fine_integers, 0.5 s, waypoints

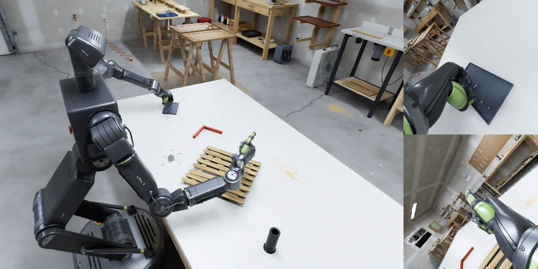R 587 -255 222, 25 96 10, 95 -26 16, 0, tips 67 94 79, 22 36 66, 6 32 58, -11 29 54, -27 35 68. L 540 480 10, 5 -2 -100, -86 -51 -3, 0, tips 17 -37 106, 19 -58 108, 6 -44 74, -10 -40 66, -22 -39 59. Base. Camera -54 -1002 942, 41 70 -59, 88 -48 4
58750,-25471,22247,-12497,-11341,-15670,0,6693,9398,7933,2196,3557,6596,557,3153,5829,-1109,2889,5427,-2704,3528,6790,54049,48048,1024,-27281,15470,-885,0,1741,-3651,10616,1864,-5777,10787,614,-4391,7371,-969,-4003,6567,-2156,-3902,5927,0,0,0

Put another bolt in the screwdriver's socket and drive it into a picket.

58789,-25432,21646,-12463,-11290,-15665,21,6472,9523,7938,2207,3775,6145,536,3570,5613,-1163,3139,5138,-2712,3571,6507,54078,48059,972,-27281,15468,-872,0,1753,-3718,10573,1814,-5795,10841,606,-4396,7385,-977,-3995,6533,-2063,-3906,5968,0,4,-2
